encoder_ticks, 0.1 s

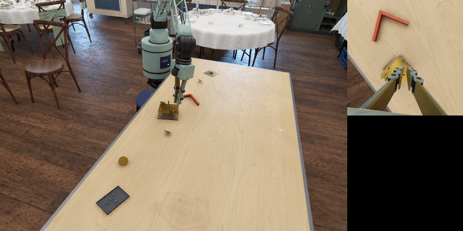R joints 27 54 70 -7 53 -109, 885 -478 113, -1 -11 -99, 100 -8 0, 14. Torso joints 57. Base. Camera 1776 -1252 867, -62 52 -59, 63 78 2
2359,2657,2850,1971,2656,811,14,57,0,0,2048

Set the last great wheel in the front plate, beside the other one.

2348,2652,2860,1945,2650,838,10,57,0,0,2048
